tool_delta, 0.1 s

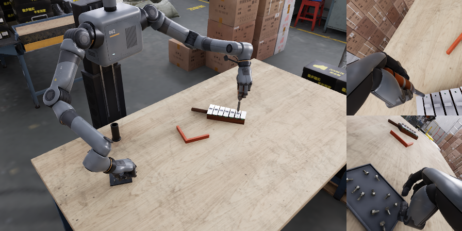R -207 968 868, 7 99 8, 86 -10 50, 3, tips 18 33 108, 25 60 109, 6 43 75, -13 40 67. L 342 801 1282, 0 100 4, -6 -4 100, 21, tips 17 -28 123, 25 -66 124, 6 -66 124, -14 -43 56. Base. Camera 991, 0 59 81, 100 1 0

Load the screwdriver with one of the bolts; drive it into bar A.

R500500500500500500499t500500500i500500500m500500499r500500500 L500499510501500500485t504469488i499515495m500513495r500500501 B500500500
